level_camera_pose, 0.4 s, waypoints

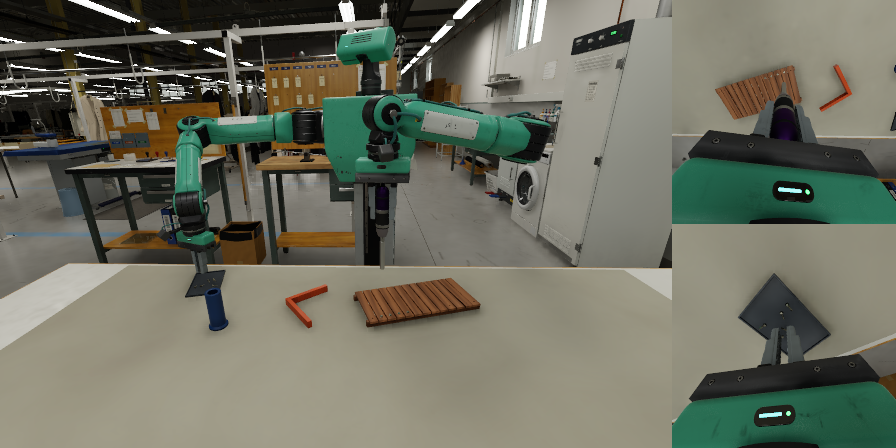R -435 454 911, 0 100 0, -91 0 42, 10. L 95 223 688, 0 100 0, -97 0 25, 29. Base. Camera 515, -1 33 94, 100 4 0
R391614478500600500409500542010 L524556422500600500403500525029 B500500500

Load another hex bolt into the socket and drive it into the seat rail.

R391615478500600500410500543010 L524555422500600500403500525000
